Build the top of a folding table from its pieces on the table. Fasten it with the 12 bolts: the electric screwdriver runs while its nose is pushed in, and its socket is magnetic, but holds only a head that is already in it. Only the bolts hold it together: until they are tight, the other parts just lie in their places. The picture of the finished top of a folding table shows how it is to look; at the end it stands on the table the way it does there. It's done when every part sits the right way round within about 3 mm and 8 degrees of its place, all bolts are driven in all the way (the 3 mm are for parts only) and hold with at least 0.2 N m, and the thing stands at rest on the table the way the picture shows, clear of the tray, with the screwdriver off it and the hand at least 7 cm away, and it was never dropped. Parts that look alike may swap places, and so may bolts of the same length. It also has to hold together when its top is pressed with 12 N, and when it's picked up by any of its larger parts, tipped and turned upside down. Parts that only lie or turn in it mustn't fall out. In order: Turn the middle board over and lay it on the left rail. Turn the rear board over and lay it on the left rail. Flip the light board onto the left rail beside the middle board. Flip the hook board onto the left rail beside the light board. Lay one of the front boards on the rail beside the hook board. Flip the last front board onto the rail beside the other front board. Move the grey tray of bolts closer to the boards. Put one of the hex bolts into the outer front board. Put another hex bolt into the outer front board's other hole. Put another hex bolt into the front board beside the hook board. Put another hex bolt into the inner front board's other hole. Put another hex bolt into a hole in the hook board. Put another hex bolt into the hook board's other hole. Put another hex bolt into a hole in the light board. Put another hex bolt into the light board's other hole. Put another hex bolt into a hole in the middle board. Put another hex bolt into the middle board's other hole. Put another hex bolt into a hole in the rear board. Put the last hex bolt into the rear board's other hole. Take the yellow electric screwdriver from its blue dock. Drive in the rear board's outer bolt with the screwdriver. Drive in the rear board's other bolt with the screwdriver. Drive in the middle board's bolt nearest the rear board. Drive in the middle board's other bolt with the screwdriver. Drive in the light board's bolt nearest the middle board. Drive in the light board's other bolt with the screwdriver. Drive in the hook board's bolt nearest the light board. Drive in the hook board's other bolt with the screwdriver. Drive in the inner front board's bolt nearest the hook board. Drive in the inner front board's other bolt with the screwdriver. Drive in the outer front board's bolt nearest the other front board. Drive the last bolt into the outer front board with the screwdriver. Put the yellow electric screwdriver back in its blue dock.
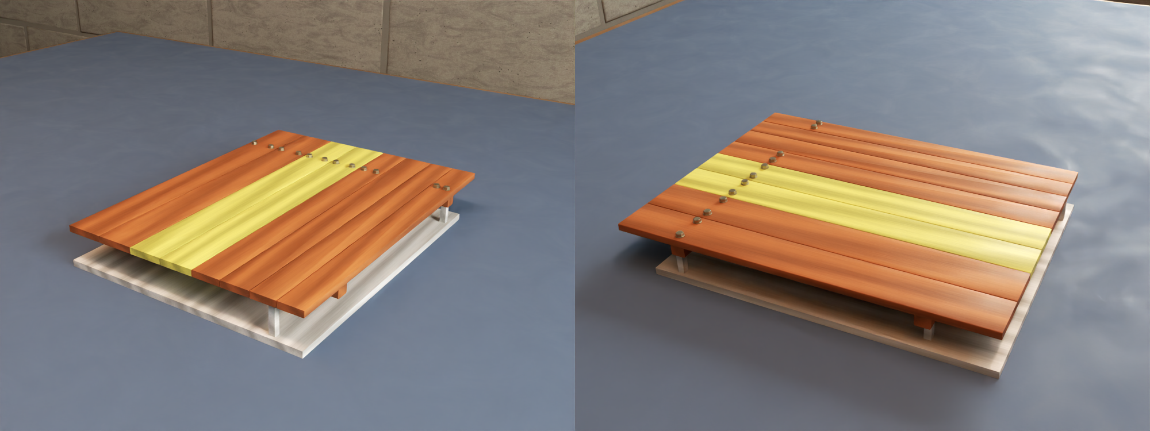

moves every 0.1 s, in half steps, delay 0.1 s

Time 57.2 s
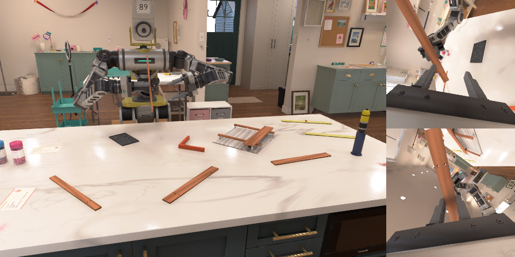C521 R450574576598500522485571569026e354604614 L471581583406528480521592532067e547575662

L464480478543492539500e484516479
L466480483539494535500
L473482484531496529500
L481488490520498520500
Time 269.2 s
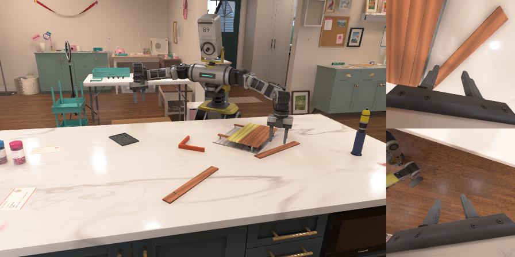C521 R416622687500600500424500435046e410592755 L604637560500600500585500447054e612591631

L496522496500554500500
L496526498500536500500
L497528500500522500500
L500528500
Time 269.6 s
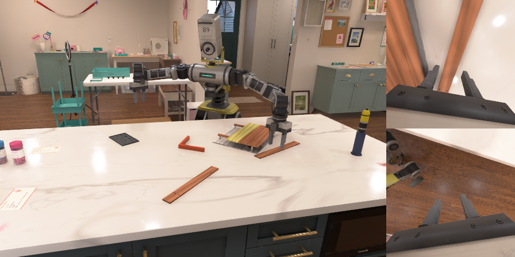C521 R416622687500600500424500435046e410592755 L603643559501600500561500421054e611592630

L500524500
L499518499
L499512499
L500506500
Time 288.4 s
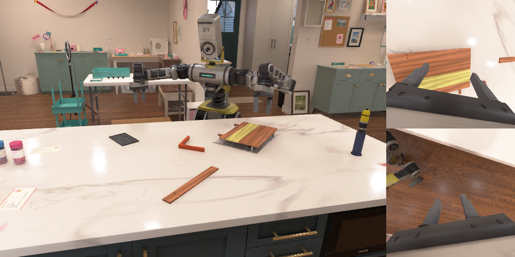C521 R416622687500600500424500435046e410591755 L589606582493594467430471435100e638583649

L543464456489444529500
L543464456489444529500
L542464454490444531500
L539466454490446533500
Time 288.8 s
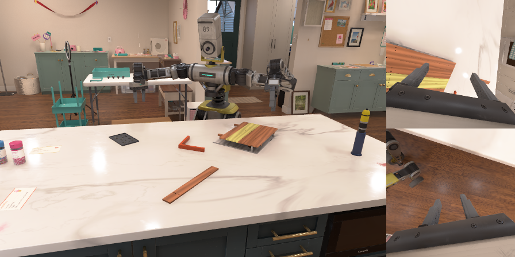C521 R416622687500600500424500435046e410591755 L599598573490589456471455416100e639581651

L539466454490446533500
L542462454491446535500
L541462453491448538500
L541462453492450539500
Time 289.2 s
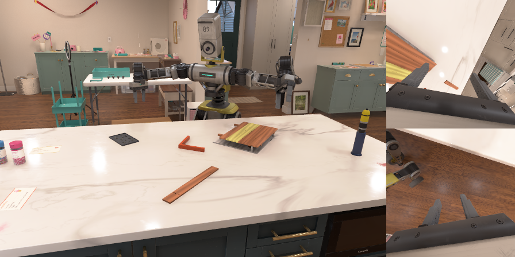C521 R416622687500600500424500435046e410591755 L607590563488583445519448417100e638581650

L542462454491452541500
L542460454491452541500
L543462456492452542500
L542462454492454545500
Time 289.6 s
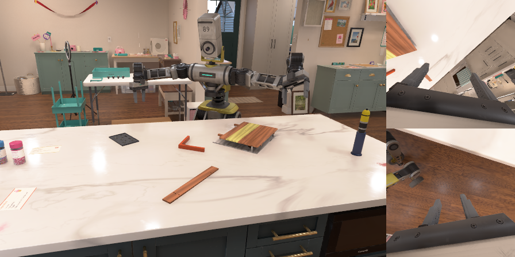C521 R416622687500600500424500435046e410591755 L617582552486575436562456435100e635581646

L542464454493456546500
L542464457493458546500
L536468462494464541500
L529472469495470534500
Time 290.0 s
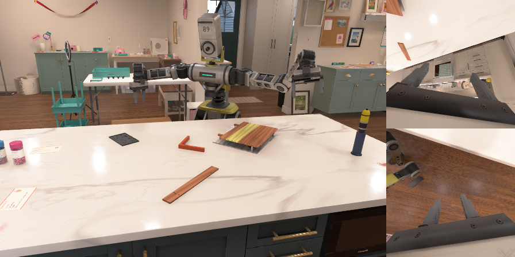C521 R416622687500600500424500435046e410591755 L626574543483567428591482462100e630579641

L520480477497480524500
L512490486496488514500
L506496495
L501500499499498501500
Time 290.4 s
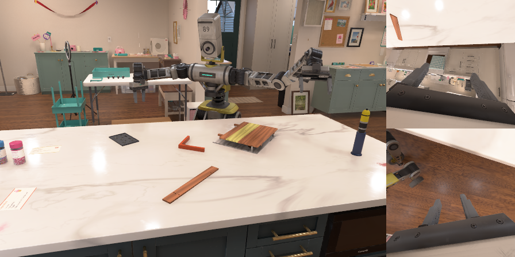C521 R416622687500600500424500435046e410591755 L630569538483562423597500478100e626575638

hold
L500500500
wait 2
B499500499
R497500505500502500500 L490500495500502500500 B495500490
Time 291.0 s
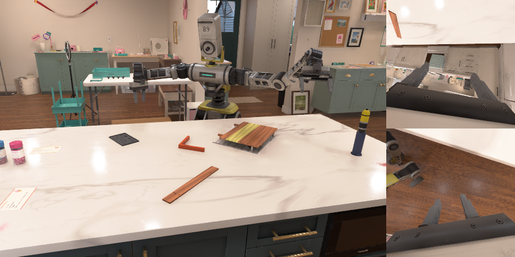C521 R416622687500600500424500435046e410591755 L631569537483561423598500479100e626576638

R492500521500504500500 L468500486500504500500 B488500476
R485500540500508500500 L435498475500508500500 B479501460
R483500553500512500500 L415496471500512500500 B472501447
R486498556500512500500 L412498474500512500500 B467502437
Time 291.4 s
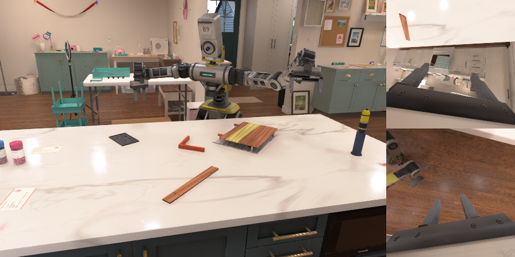C521 R414623704500600501418501442046e415590772 L612569533475561425595500469100e618575635

R490500549500510500500 L423498483499510499500 B464502432
R497498535500508500500 L444500491499508499500 B463502430
R499498520 L470500497500504500500 B465502433
R500500500500500500500 L497500500 B469502440
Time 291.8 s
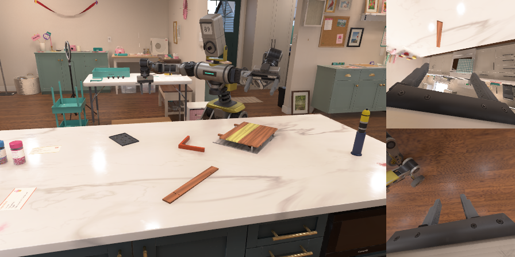C521 R419622752500600500406500467046e437585819 L563569534456561435583500444100e595573631

R500500482500496500500 L528502499500496500500 B474502451
R499500466500494500500 L555502496500492500500 B481501464
R497500452500490500500 L577500493500490500500 B490500479
R495502443500488500500 L591502494500488500500 B500500493
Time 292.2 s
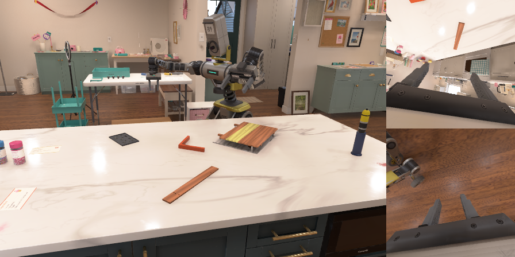C521 R429622777500600500402500480046e456587841 L543569542448561441575500434100e588573634

R493502444501488499500 L590504495500488500500 B513500500
R497500457500490500500 L570502497501492501500 B528500501
R496502474 L533502498 B542500500
L509502498501498499500 B552500499
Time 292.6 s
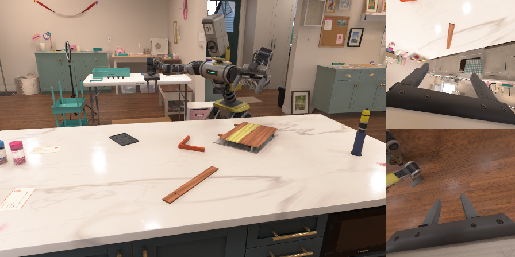C521 R422622763500600499404500472046e443591826 L553569537452561437579500439100e590575629

B557500499
B558500499
L500500500 B554500500
R501500499 L504500502 B547500500
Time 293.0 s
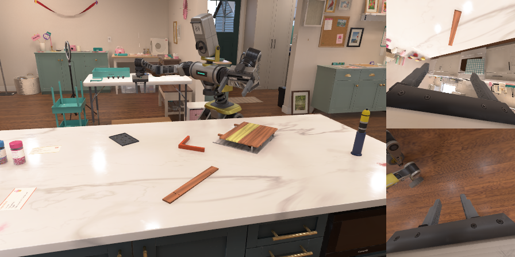C521 R405622750500600499404500473046e428591814 L536569524452562437580500439100e574575617

B536500500
B522500499
L501498501
B500500501
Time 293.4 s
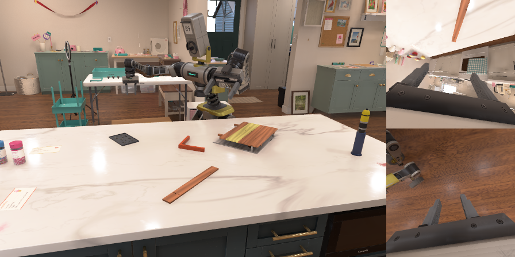C521 R392623739501600500404501473046e415591804 L523570514453562438580500439100e561575607

R500498500 L504498502
hold
hold
R501500501 L497500500
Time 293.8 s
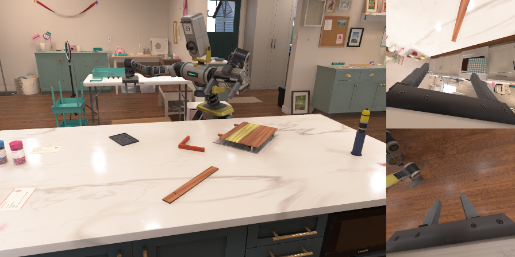C521 R392622739500600499404500473046e415591804 L524569514453562437580500440100e562575607

hold
hold
hold
hold
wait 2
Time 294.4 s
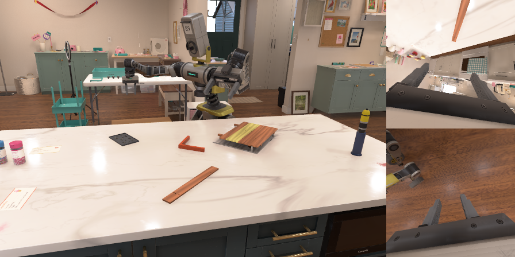C521 R392622739500600499404500473046e415591804 L524569514452562437580500440100e562575607

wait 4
L500508500
L500518500
L501534501
L504552502
L505572503
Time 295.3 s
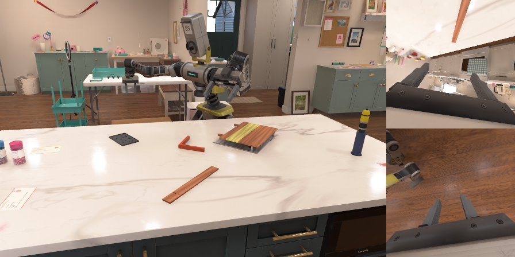C521 R392622739500600499404500473046e415591804 L524573514453562437580500440100e564578608

L505586503
L505594503
L504596502
L506598500500500500500
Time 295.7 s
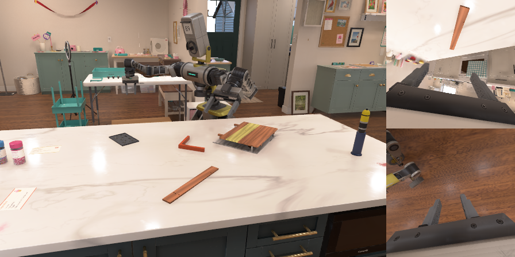C521 R392622739501600499404500473046e415591804 L525591515453562437580500440100e575585611

L506598500
L506598500
L504598499
L504588499
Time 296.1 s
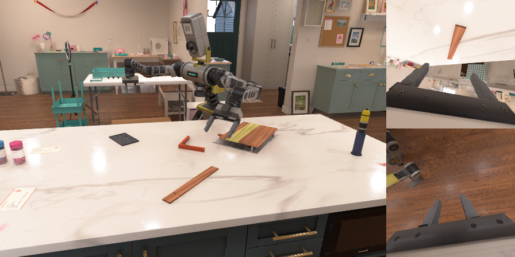C521 R392622739500600499404500473046e415591804 L526612515453562437580500440100e581586614

L503574500500498500500
L503552500
L503534500
L503518500
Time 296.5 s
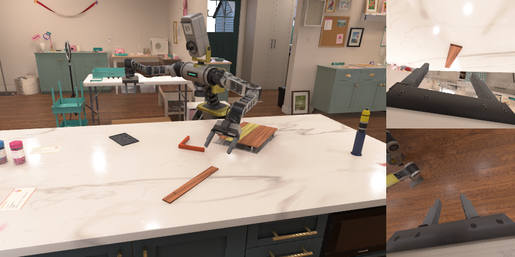C521 R392622739500600499404500473046e415591804 L526628514453561437580500440100e582589615

hold
hold
hold
hold
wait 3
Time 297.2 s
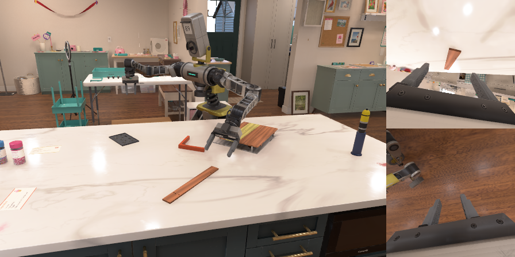C521 R392622739500600499404500473046e415591804 L527630514453562437580500440100e582589615

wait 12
L500500500500500500460
L496504496500500500460
L492510488500500500460
L484522474500500500482
L477534459
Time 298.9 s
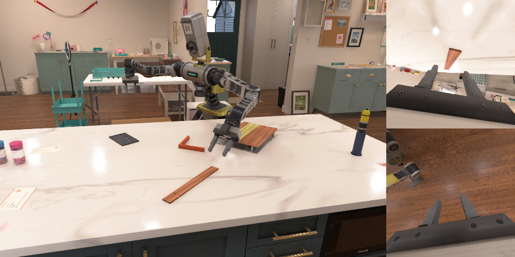C521 R392622739500600499404500473046e415591804 L526631513453562437580500440060e580591614

L474544459
L481544466
L488540478500500500500
L495534491
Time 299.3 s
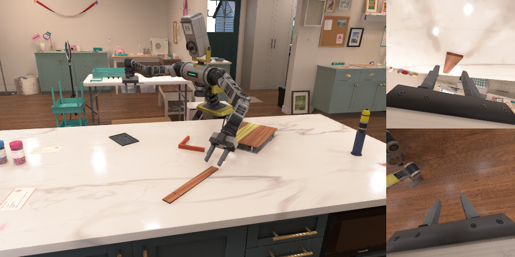C521 R392622739500600499404500473046e415591804 L521640505453562437580500440052e564599610

L499526499
L500516500
L500510500
hold
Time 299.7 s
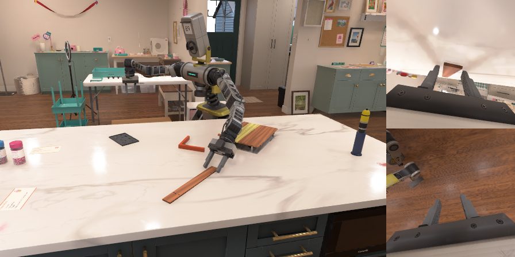C521 R392622739500600499404500473046e415591804 L520645504453562437580500440052e558601609

L500504500500500500500
hold
hold
L500502500500500500489
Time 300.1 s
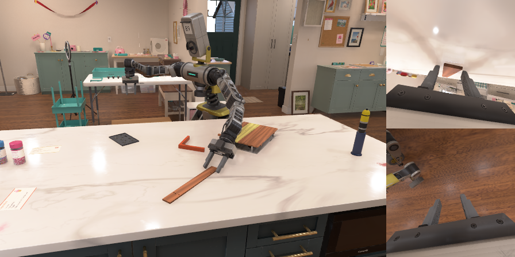C521 R392622740500600499404500473046e415591804 L520645504453561437580500440052e558602610

hold
L500500500
L500500500501500499495
hold
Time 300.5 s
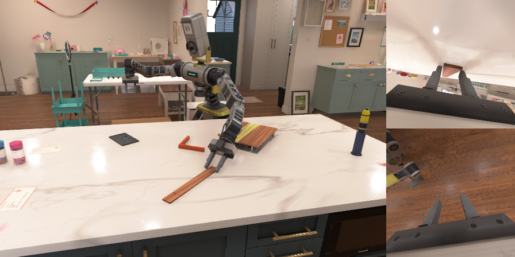C521 R392622739500600499404500473046e415591804 L520645504453561437580500440041e559602610

hold
hold
L500500500500500500496
hold
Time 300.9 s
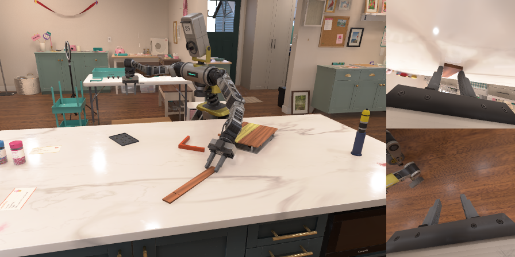C521 R392622739500600499404500473046e415591804 L520645504453562437580500440036e558601609

L500500500500500500490
L500500500500500500490
L500500500500500500490
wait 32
L500496500
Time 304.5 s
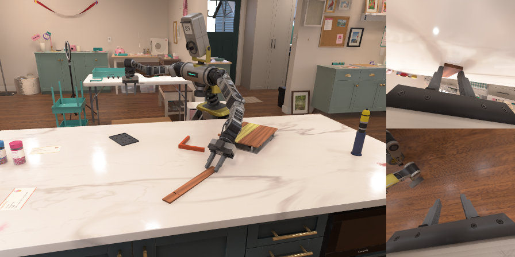C521 R392622739500600499404500473046e415591804 L520645504453562437580500440035e558601610

L499488499
L499474499
L500456500
L501442501
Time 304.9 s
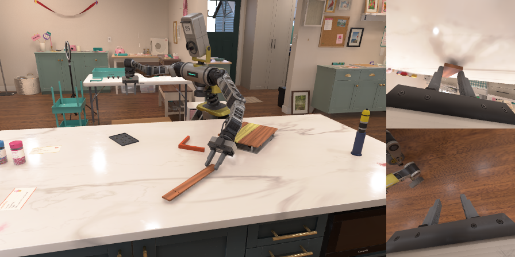C521 R392622739500600499404500473046e415591804 L520640504453562437580500440035e560599609

L500432506500504500500
L492430515500510497500
L481436530499522493500
L470442551498534489500
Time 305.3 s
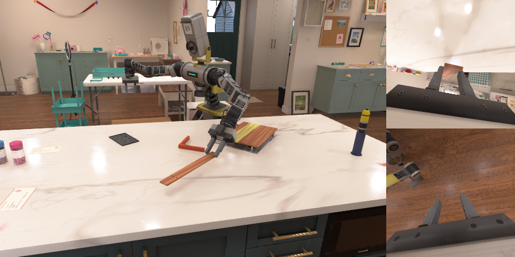C521 R392622739500600499404500473046e415591804 L519627507451563440577498436035e565595609

L461450573498546486500
L457456587497556484500
L454458592495560486500
L454458595495562488500
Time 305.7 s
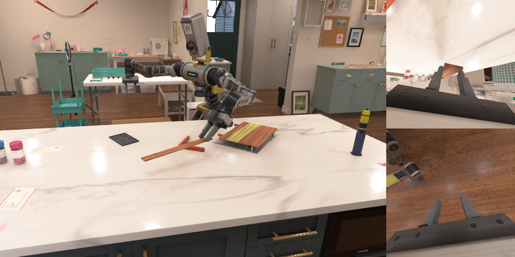C521 R392622739500600499404500473046e415591804 L511617523440568458549489413035e572591611

L452458597493564493500
L451456595493564495500
L451454595492564500500
L451454598490564504500
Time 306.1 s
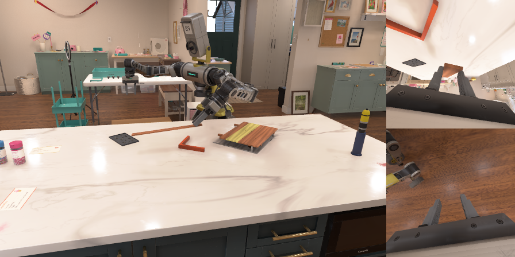C521 R392622739500600499404500473046e415591804 L501607543430570484504482402035e575588612

L452456597490564507500
L454454595488564511500
L455454594488562514500
L457454595488560516500
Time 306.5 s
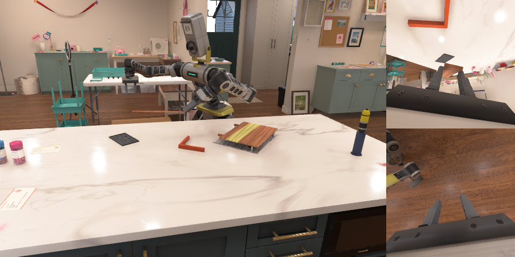C521 R392622739500600499404500473046e415591804 L491598564426566512461473412035e573588611

L457452595489560521500
L457454595489560523500
L455454594490558528500
L458454594490554531500
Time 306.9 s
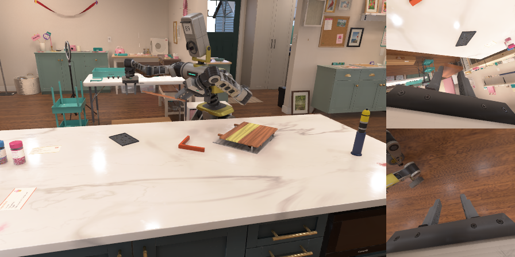C521 R392622739500600499404500473046e415591804 L481587587429556543431455444035e564591608

L460450593491552532500
L461450594491552535500e454510493
L461452594492550539500
L461454594495548542500
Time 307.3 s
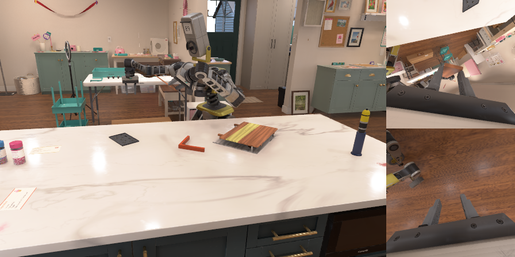C521 R392622739500600499404500473046e415591804 L474577605436544563428436472035e557593607

L461454591496546544500
L461452591498544545500
L461450591500540548500
L460450590503538551500
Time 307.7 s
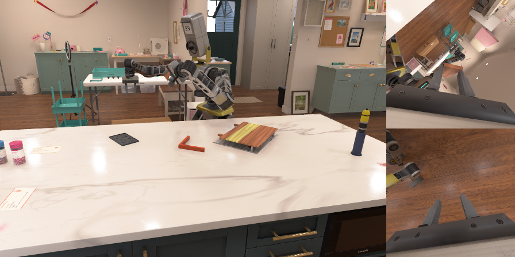C521 R392622739500600499404500473046e415591804 L464566628451525584452412498035e540599608

L463450587504536553500
L467452583504532550500
L469458573505526544500
L476466560508520536500
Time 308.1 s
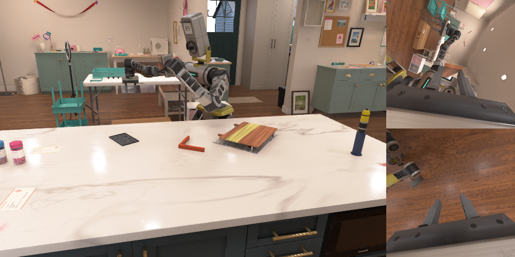C521 R392622739500600499404500473046e415591804 L457556646467507594487401503035e523603613

L485478540506514524500
L493488522504508513500
L497494508503502506500
hold
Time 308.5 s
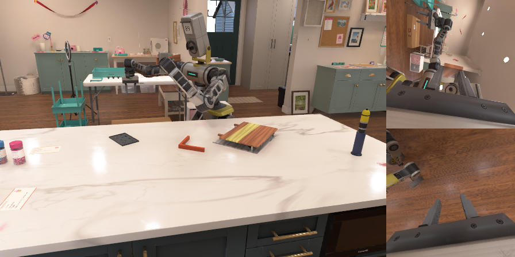C521 R392622739500600499404500473046e415591804 L455552652473500596500400500035e517604616

hold
hold
R500498500
R500490500 L500492500e504488496
R500476500e500478500 L500476500
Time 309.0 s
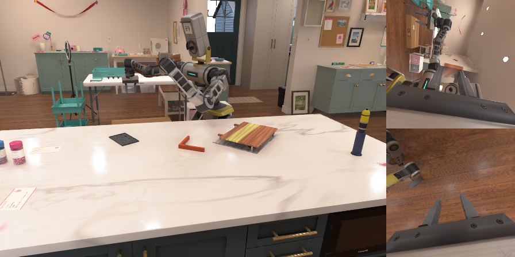C521 R392622739501600499404500473046e415591804 L455552652473500596500400500035e517603616

R500462500e500462500 L500460500e501458499
R500452500e500450500 L500450500e500450500
R500444500e500440500 L500444500e500442500
R500438500e501436501 L500438500e501438501
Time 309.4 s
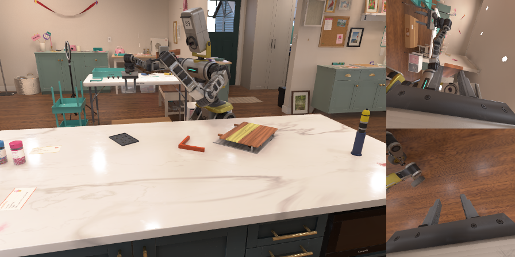C521 R392611739501600499404500473046e414580804 L455541651473500596500400500035e517593615

R500436500e503436500 L500436500e501436501
R500442500e503440500 L500442500e501440504
R500450500e503450500 L500450500e503448506
R500462500e504462499 L500462500e504458507
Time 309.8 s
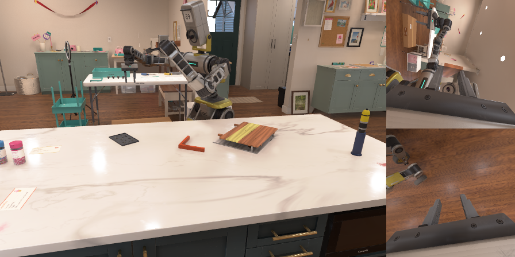C521 R392599739500600499404500473046e414568804 L455529651473500596500400500035e517580614

R500476500 L500476500e504472507
Re503490497
hold
hold
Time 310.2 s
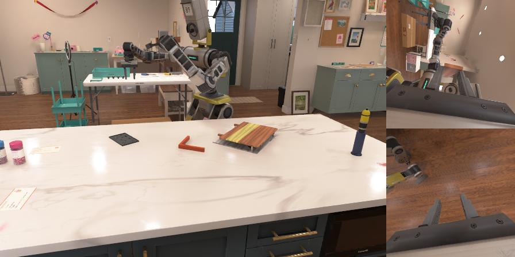C521 R392596739501600499404500473046e415564804 L455526652473500596500400500035e518577615

hold
L500498500
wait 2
R500500497 L501500499 B497500505
R499500484500496500500 L509500492500496500500 B490500519
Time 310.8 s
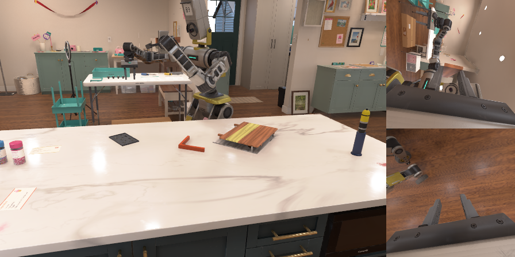C521 R392596739500600499404500473046e415565804 L455526651473500596500400500035e518577615

R502498463500492500500 L526498482500492500500 B481499536
R506496446500488500500 L540498472500488500500 B476499547
R505498452500490500500 L535498479500490500500 B476499546
R502502482 L513500494 B483500533
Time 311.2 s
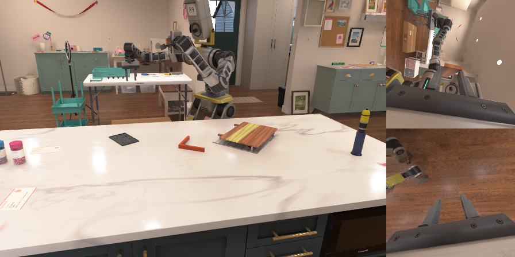C521 R398595725501600499409501459046e411566791 L472526647459500591500400500035e540578618

R495502521499504501500 L482500510500506500500 B492500514
R489502548499510501500 L461500519500512500500 B490500501
R487502552500512500500 L459500520500512500500 B478500498
R498498537500508500500 L479496519500506500500 B462500499
